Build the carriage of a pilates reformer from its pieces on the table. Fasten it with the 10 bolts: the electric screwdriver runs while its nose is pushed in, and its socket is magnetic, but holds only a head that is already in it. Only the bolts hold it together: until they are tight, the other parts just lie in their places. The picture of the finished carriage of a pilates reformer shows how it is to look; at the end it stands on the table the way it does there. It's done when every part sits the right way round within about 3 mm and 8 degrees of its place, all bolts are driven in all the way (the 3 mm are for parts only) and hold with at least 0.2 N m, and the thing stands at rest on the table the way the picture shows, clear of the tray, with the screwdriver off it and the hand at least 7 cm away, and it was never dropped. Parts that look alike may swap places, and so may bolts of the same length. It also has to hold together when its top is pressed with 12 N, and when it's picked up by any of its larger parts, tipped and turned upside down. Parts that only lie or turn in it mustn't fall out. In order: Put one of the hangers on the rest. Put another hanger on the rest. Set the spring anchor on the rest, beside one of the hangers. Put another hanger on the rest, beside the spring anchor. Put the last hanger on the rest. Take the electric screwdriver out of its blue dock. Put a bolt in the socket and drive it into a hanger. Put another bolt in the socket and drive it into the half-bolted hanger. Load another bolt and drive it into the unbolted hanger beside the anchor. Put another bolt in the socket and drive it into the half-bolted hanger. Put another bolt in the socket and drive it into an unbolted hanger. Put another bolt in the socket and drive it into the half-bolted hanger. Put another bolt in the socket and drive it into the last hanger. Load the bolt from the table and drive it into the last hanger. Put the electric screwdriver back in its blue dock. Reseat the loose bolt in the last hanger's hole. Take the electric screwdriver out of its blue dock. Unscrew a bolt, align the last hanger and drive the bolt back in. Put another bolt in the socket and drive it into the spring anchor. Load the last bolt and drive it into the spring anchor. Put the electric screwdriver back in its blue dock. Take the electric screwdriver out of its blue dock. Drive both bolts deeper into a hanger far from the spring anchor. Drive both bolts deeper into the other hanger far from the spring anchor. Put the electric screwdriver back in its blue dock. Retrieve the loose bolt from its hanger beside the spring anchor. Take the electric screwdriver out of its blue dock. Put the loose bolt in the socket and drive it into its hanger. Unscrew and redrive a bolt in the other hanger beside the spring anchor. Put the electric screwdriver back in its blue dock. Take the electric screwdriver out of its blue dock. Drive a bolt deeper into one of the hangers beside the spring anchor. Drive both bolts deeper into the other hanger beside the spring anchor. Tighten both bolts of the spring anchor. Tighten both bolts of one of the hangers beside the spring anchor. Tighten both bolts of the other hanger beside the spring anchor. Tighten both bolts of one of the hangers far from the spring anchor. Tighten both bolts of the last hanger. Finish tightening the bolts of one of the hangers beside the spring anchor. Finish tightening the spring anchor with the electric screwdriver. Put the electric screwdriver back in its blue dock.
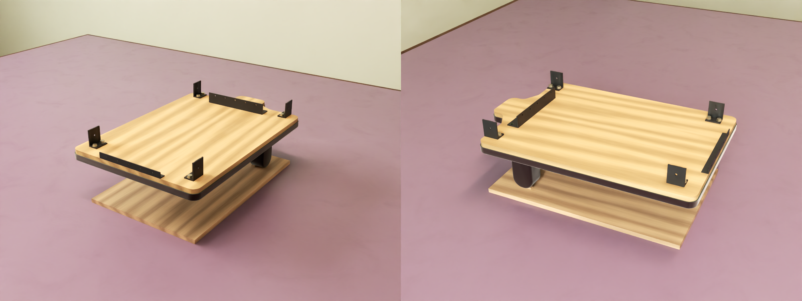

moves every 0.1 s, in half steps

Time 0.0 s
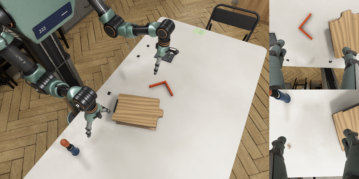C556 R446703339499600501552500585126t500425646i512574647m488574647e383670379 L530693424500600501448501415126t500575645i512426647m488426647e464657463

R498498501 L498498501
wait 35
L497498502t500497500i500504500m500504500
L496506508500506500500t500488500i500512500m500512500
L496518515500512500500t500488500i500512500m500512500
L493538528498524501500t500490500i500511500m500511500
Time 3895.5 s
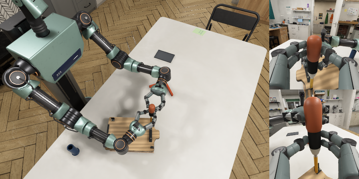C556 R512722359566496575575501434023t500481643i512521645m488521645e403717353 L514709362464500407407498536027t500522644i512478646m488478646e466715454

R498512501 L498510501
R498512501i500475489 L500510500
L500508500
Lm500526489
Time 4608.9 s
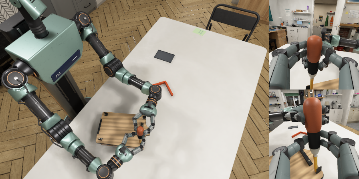C556 R496720327566504575575500434023t500480645i512520646m488520646e395712333 L499708330464496407407498536028t500523644i512478646m488478646e457710434

R497502502 L498500504
R498504504 L498500504
R497504502 L498500504
R497502502 L500502503
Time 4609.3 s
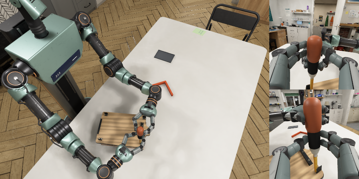C556 R496721327566504575575500434023t500480645i512520646m488520646e395712333 L499709331465496407407498536028t500523644i512478646m488478646e457710434

R497506502500500500500 L498506501
R497510502 L500510503
R497512502 L500510503
R498512501 L500510503
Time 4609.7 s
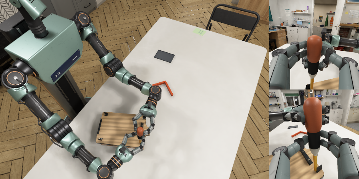C556 R496722327566503575575499434023t500480645i512520646m488519646e395712333 L498710331464496407407498536028t500523645i512478646m488478646e457710434

hold
R499506498
R497502500 L500502500
R497498500 L498498501
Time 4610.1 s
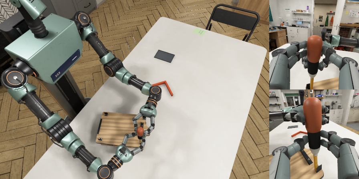C556 R496722327566503575575499434022t500481644i512520647m488520646e396712333 L499710330465496407406498535028t500524645i512479646m488479646e457710434

R498494501t500530485i500472487m500473487 L495494504t500467484
R498496504 L496494505
Ri500473488 Lm500525490
R498496501m500474488 Lt500468484
